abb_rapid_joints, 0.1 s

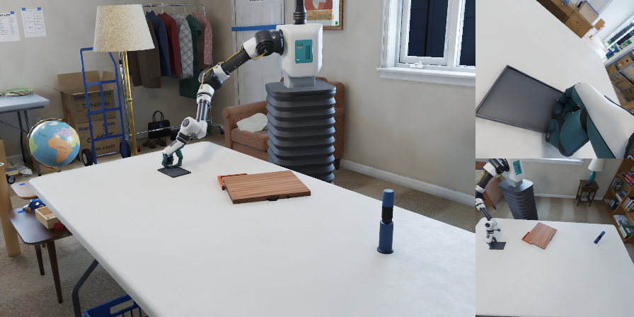R joints -37 54 76 4 -38 103, 181 -673 0, 1 -3 -100, 30 -95 3, 3, tips 17 33 107, 18 60 108, 6 43 74, -10 40 66, -21 39 60. Torso joints 420. Base. Camera 2347 -584 692, -95 10 -29, 12 99 -4
MoveAbsJ [-37.4,53.6,76.4,4.3,-37.5,103.5], vmax, fine, tool0;
g_MoveTo 3.4;
Set_thumb [17.4,33.2,106.5];
Set_index [18.5,59.8,107.6];
Set_middle [6.4,43.4,74.2];
Set_ring [-9.5,40.0,66.1];
Set_little [-21.2,39.2,59.6];
Set_torso [420.3];
Set_base [0.0,0.0,0.0];

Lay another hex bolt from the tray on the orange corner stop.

MoveAbsJ [-33.1,51.9,75.8,6.2,-44.6,103.7], vmax, fine, tool0;
g_MoveTo 4.2;
Set_thumb [17.7,32.3,107.1];
Set_index [18.4,59.6,108.0];
Set_middle [6.4,43.5,74.8];
Set_ring [-9.6,40.1,66.6];
Set_little [-21.4,38.4,59.3];
Set_base [-0.2,-0.1,0.0];
